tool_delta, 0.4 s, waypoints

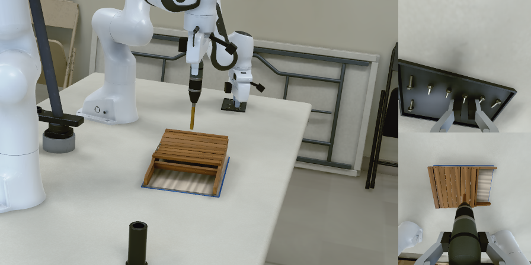R 26 432 1727, 0 100 0, -14 0 -99, 37. L 207 734 2411, 0 100 0, 18 0 -98, 9. Camera 751, 3 34 94, 100 -8 0

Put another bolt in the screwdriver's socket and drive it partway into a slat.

R500500499499501501465 L500500501500500500501
